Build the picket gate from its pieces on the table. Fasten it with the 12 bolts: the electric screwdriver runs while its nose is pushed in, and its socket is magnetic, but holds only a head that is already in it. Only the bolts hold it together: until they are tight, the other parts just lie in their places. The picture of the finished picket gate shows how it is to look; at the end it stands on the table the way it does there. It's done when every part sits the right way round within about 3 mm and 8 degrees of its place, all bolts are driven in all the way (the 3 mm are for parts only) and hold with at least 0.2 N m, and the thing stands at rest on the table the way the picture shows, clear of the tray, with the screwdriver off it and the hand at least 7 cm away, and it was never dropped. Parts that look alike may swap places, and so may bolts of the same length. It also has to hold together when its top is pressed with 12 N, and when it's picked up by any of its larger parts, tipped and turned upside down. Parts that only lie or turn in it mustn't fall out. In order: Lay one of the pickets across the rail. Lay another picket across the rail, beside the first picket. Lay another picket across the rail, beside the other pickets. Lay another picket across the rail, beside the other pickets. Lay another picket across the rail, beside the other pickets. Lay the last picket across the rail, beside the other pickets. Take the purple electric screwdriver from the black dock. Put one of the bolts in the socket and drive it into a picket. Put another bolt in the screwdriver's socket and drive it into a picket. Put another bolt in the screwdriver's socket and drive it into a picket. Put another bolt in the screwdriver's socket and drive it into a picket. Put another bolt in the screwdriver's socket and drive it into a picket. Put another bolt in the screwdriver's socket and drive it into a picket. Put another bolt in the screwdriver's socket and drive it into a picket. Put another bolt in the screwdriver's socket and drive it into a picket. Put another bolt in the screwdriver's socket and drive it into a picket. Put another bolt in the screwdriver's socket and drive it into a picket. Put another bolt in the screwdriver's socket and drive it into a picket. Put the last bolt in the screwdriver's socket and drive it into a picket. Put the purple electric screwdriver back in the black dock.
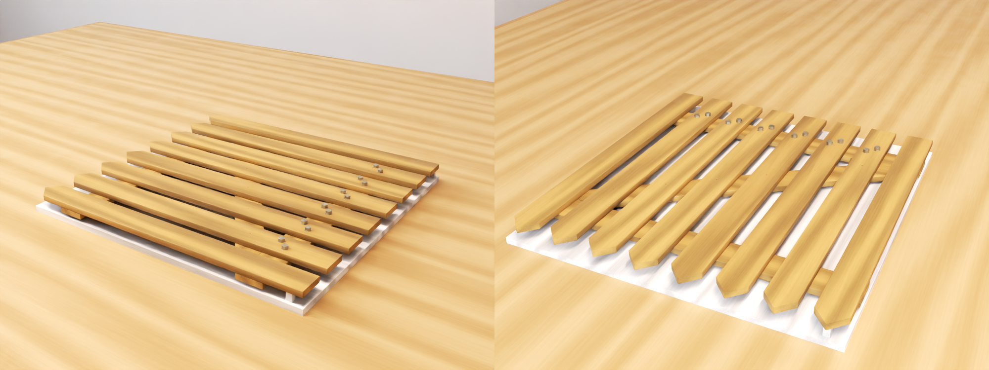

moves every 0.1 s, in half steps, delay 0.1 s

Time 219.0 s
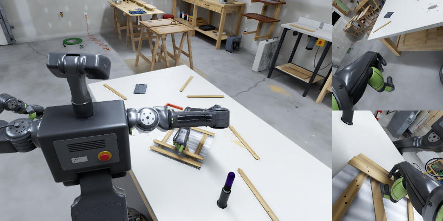C536 R532730465497599488459488410012t517528606i518566607m507545563r490543556l478542551e564646438 L341694477500600500464500407024t516480607i516426607m506457574r490460566l479461559e301637385

hold
hold
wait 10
Rt501505498
hold
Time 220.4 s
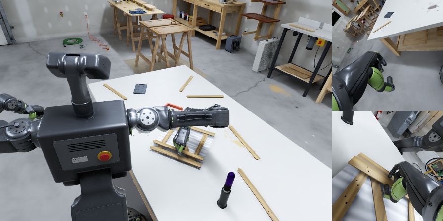C536 R532730465497599488459488410012t517528606i518566607m507545563r490543556l478542551e564645438 L341694477500600500464500407024t516480607i516426607m506457574r490460566l479461559e301637385

hold
Rt500505498
hold
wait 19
R500502500501498498500
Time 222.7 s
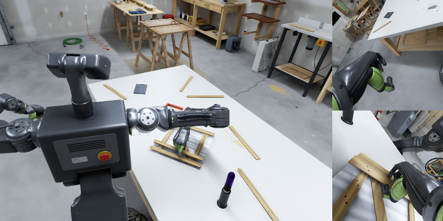C536 R532730465497599488459488410012t518528606i518566607m507545563r490543556l478542551e564645438 L341694477500600500464500407024t516480607i516426607m506457574r490460566l479461559e301637385

R500506500503496497500
R499508502e497476523
R499510502503498500500e493468531
R500508500
